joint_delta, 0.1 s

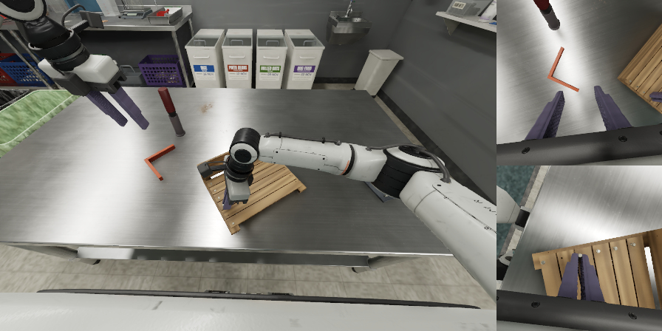R joints 69 11 -86 93 75 -77 -23, 387 79 33, -6 25 -97, 97 24 1, 6. L joints 99 60 -82 96 91 -95 26, 514 329 255, 20 -4 -98, -17 -98 1, 56. Torso joints 327. Base. Head 2 51. Camera 146 2 531, 63 2 -78, 3 -100 0

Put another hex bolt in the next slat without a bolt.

R500500499500498500501515 B500500500 E500500
